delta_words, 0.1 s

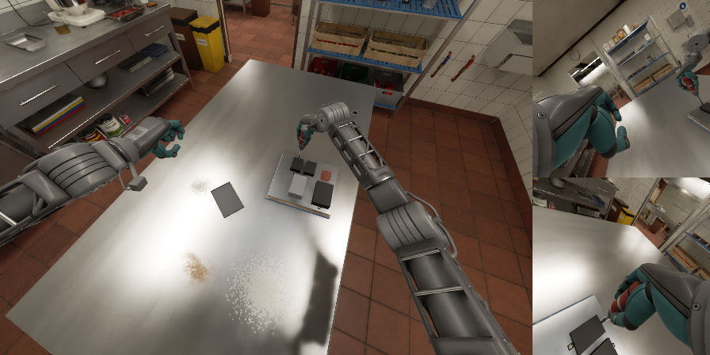R 153 561 530, -6 100 -5, -20 3 98, 26, tips 15 24 124, 24 62 125, 6 66 126, -10 43 56. L -239 371 342, 18 86 47, -30 50 -81, 4, tips 18 -33 107, 18 -61 108, 6 -43 74, -10 -40 66. Base. Head 0 58. Camera 1480, 0 85 52, 100 0 0

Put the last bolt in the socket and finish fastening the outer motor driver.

R down 2 close 15t502530490i498491497m499481491r500499500 L right 0 close 1t500501500i500500500m500501499r500500500
